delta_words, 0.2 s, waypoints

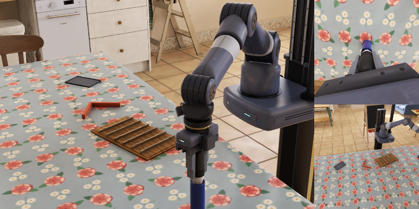R 82 631 1027, -1 100 0, 72 1 70, 36. Base. Camera 773, -1 40 92, 100 3 0

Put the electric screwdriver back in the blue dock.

R left 1 tipaway 0 open 22 B500500500
